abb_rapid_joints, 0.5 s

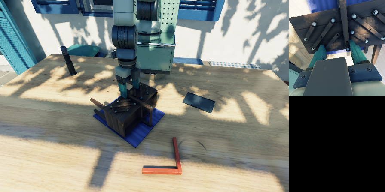R joints 7 36 3 128 -4 16 -62, 368 -60 130, 0 1 -100, 88 -48 0, 67. Camera 816 61 502, -74 -9 -66, -14 99 1
MoveAbsJ [7.0,35.9,2.6,128.1,-4.4,16.3,-62.0], vmax, fine, tool0;
g_MoveTo 66.8;

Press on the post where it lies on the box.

MoveAbsJ [6.8,35.8,2.4,128.2,-4.2,16.1,-61.6], vmax, fine, tool0;
g_MoveTo 57.1;
